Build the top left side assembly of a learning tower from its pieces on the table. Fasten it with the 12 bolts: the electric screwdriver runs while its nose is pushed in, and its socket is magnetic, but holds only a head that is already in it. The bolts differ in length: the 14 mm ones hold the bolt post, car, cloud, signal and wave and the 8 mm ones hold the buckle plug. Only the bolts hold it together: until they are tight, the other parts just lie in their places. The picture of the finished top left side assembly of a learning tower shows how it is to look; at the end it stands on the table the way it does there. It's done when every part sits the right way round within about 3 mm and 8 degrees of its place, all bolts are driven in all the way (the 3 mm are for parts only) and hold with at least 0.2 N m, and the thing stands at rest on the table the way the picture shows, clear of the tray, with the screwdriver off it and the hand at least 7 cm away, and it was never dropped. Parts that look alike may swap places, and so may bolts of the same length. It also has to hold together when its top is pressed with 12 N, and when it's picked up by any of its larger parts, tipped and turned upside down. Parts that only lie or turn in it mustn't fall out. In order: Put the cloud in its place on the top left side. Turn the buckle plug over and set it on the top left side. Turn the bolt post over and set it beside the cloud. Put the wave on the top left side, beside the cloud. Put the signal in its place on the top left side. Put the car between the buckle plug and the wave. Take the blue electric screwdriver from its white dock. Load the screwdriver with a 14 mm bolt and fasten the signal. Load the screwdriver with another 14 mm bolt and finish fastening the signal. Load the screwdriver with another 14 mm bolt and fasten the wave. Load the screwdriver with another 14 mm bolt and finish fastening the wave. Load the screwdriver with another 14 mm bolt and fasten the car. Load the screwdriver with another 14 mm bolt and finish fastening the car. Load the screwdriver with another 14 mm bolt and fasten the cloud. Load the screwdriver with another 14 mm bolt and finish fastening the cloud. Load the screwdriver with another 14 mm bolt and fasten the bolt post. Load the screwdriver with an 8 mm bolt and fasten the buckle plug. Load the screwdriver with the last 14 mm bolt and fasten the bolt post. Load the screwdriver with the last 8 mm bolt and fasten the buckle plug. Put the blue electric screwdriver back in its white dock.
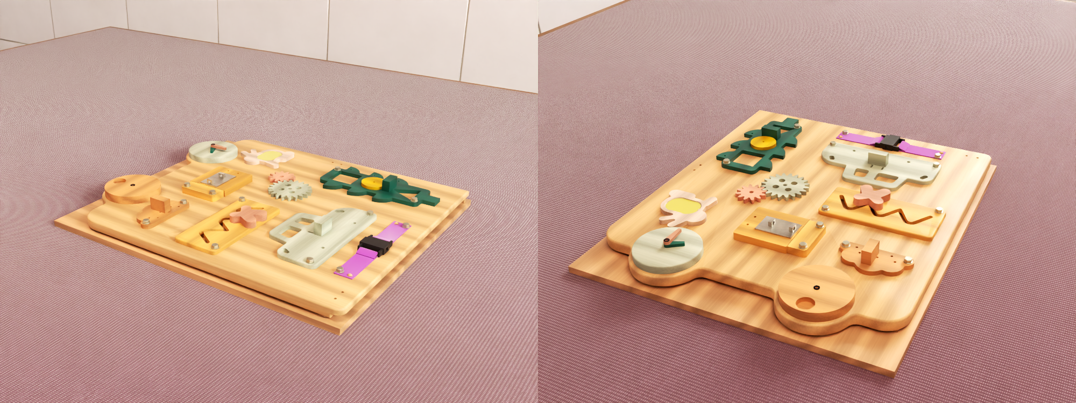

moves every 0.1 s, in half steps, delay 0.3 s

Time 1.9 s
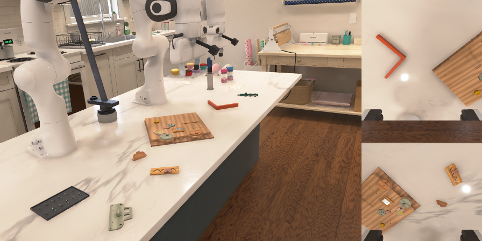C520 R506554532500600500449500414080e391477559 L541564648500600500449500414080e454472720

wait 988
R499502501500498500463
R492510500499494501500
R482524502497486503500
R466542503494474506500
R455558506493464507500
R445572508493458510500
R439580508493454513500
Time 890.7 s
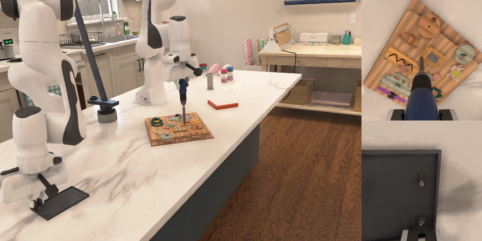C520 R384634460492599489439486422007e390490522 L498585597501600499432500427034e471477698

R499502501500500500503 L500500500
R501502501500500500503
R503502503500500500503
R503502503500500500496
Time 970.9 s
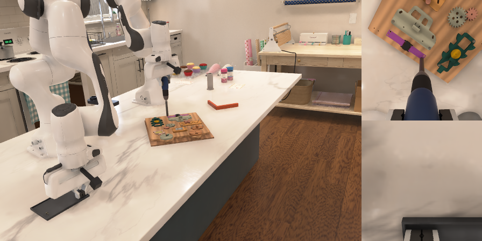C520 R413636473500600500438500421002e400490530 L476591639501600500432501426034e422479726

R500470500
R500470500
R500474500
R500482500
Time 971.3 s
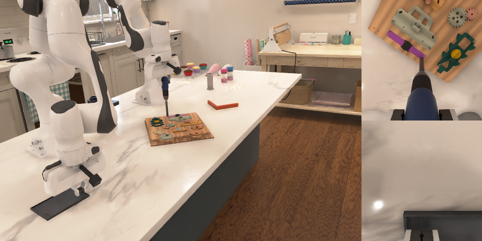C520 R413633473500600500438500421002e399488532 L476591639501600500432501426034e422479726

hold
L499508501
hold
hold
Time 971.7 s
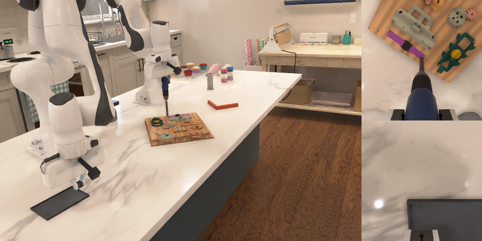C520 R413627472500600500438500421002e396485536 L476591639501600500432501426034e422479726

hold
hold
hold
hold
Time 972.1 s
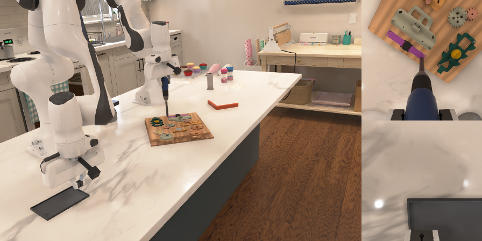C520 R413627472500600500438500421002e396485536 L476591639502600500432501426034e422479726

hold
hold
L501508501
hold
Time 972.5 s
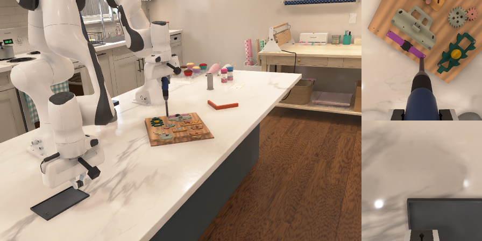C520 R413627472500600500438500421002e396485536 L476591639502600500432501426034e422479726

hold
hold
hold
hold
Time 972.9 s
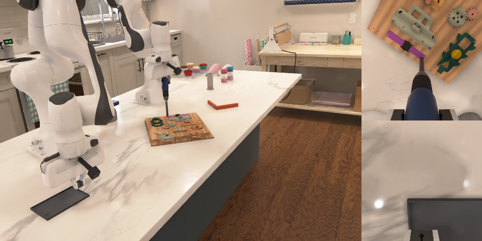C520 R413627472500600500438500421002e396485536 L476591639501600500432500426034e423479725

hold
hold
hold
hold
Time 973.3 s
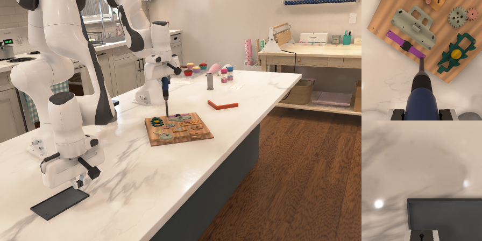C520 R413627472500600500438500421002e396485536 L476591639501600500432500426034e423479725

hold
L500506500
hold
L499508501
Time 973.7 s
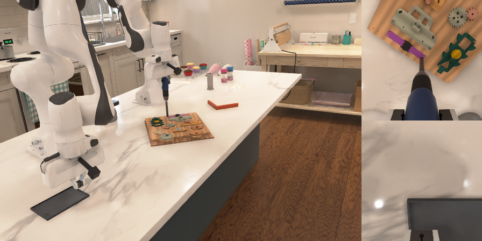C520 R413627472500600500438500421002e396485536 L476591639501600499432500426034e423479725

hold
hold
hold
hold
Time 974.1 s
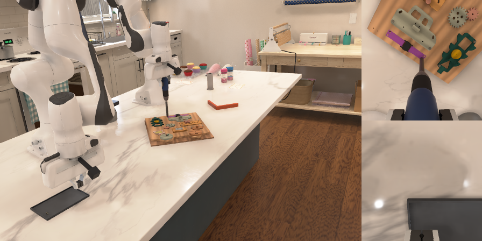C520 R413627472500600500438500421002e396485536 L476591639501600500432501426034e423479725

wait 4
L500508500
hold
hold
hold
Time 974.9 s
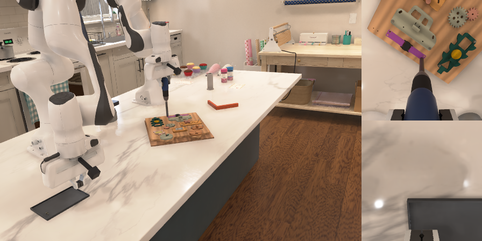C520 R413627472500600500438500421002e396485536 L476591639501600500432501426034e423479725

hold
hold
hold
hold
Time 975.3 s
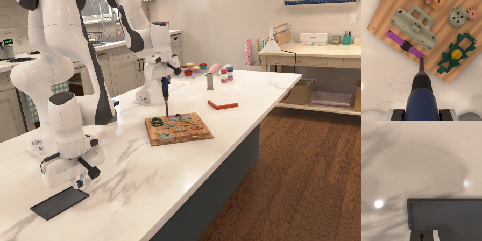C520 R413627472500600500438500421002e396485536 L476591639501600500432501426034e423479725

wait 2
L499504501
L499502501
L500496503
L500490503
L499480501
L500468500
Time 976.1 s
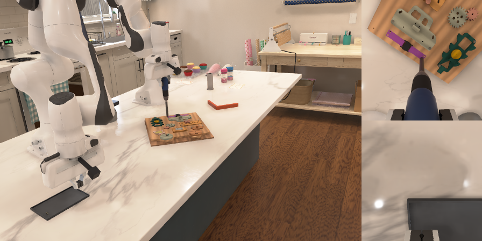C520 R413627472500600500438500421002e396485536 L476591639502600500432501426034e423479725

L501460499
L500460500
L500466500
L500476500
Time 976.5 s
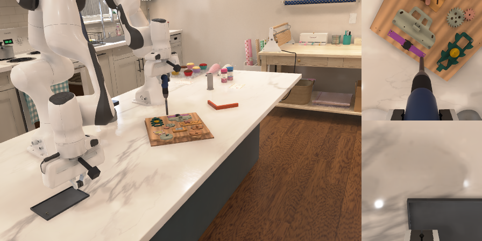C520 R413627472500600500438500421002e396485536 L476587639502600499432500426034e420480729

L501488499
hold
hold
hold
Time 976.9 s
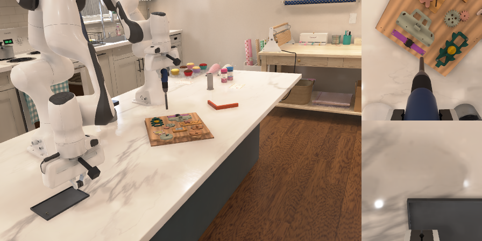C520 R413627472500600500438500421002e396485536 L476580639502600499432500426034e417482733

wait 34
R501500501501502499500 L500498497
R507498510504506496500 L501496484
R516494518508514494500 L502492466500502500500
R526492531515522490500 L505488443500504500500e528482451
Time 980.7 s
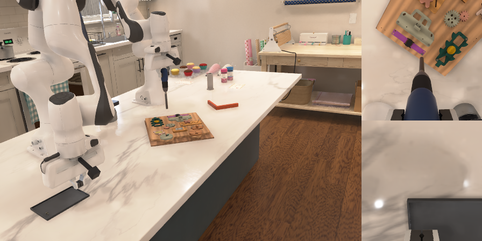C520 R413627472500600500438500421002e396485536 L476580639501600499432500426034e417482733

R537492542522530486500 L509486425499506501500
R545490552529536484500 L511482408499506501500
R549488556534540483500 L511480399499506501500
R549486556535540484500 L510478398497506500500
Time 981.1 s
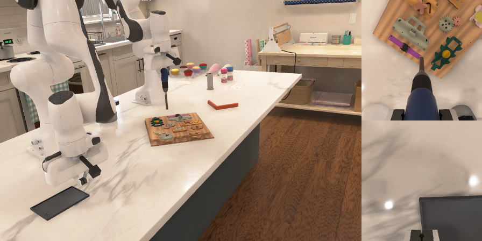C520 R417626476505600506431508428002e394483537 L476579632502600500431501427034e420480727

R549486559538538484500 L510480398497506500500
R550486557541538487500 L506482397499508499500
R549488559541536489500 L503484397499508501500
R549488559544534492500 L500482397499506501500
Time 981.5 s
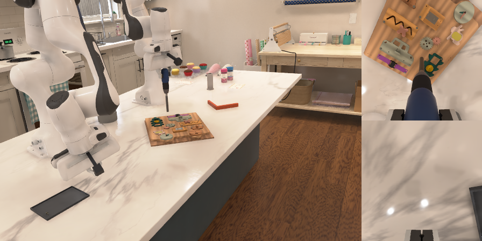C520 R426624488522595524416531455002e391482539 L479575612501600500428501431034e435475712

R549486559545534494500 L501482398497506503500
R548486557547532495500 L500484397496508501500
R549486559547530495500 L500486397497508500500
R549486559548528496500 L498486398499506501500
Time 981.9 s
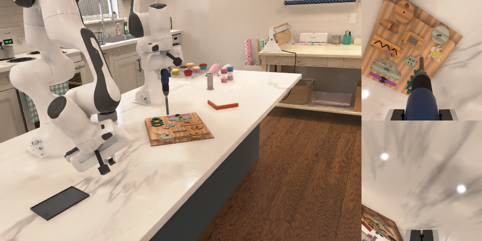C520 R437621500538582542411545491002e391481539 L479571590501600500425501434034e463475699

R548484557549526498500 L497486400499506501500
R548484557551524499500 L494486402499506499500
R547484554552522501500 L490486412499506499500
R549486556554518502500 L486488431
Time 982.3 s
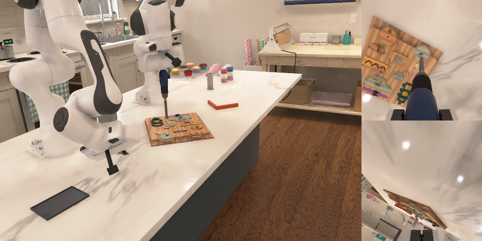C520 R448618513551564557414544527002e393483538 L479568568500600500422500438034e483486684

R547484554554516502500 L487490451497502500500
R546486556552514503500 L488492472
R542488552547512504500 L493494487
R537490545537508502500
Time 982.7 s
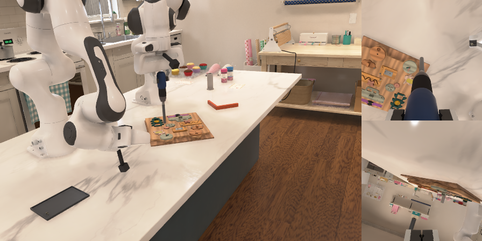C520 R458615525561542568421527555002e397486535 L478566550500600500420500441034e485498669

R527494532527506501500
R517498520
R509500511506502500500
L499498499
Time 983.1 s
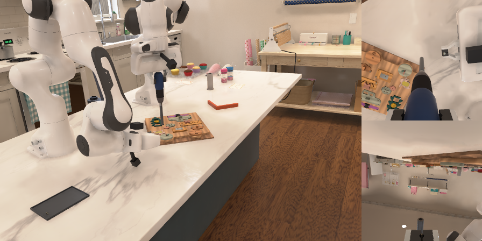C520 R467612536566520572426505567002e403491532 L477565546501600499419500441034e484501666

hold
hold
hold
hold
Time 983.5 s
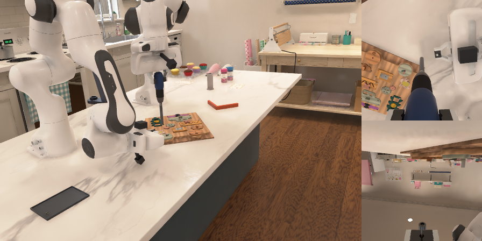C520 R470612539567515572427500568002e404492531 L476565546500600499419500441034e484501666

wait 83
R497502494497500503500
R487504485492500506500
R473506471486500512500
R458510454476498519500
R444514437469498526500
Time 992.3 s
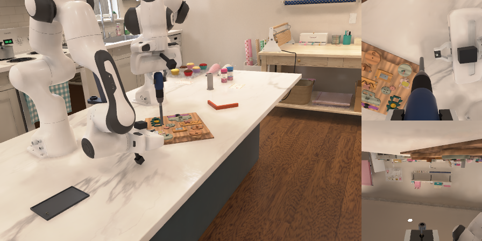C520 R470612538567516572427500568002e404492531 L476565546500600499419500441034e484501666

R432516426464498529500
R429518420461498532500
R429518418459498533500
R428518419461498535500
